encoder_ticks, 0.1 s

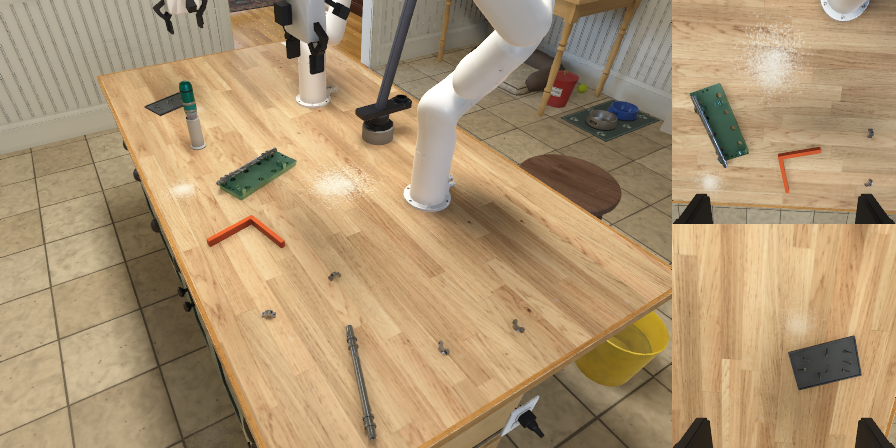R joints 24 -21 -43 125 -15 71 -107, 422 -500 270, -1 0 -100, 100 9 -1, 89. L joints 66 -36 -27 118 -15 95 -134, 343 197 388, 0 0 -100, -6 100 0, 89. Camera 769 1074 771, -38 -65 -66, -87 50 0
2316,1813,1563,3467,1882,2861,825,89,2802,1638,1745,3394,1873,3123,526,89

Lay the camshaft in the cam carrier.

2316,1813,1563,3467,1882,2861,825,89,2750,1667,1760,3390,1885,3099,590,89
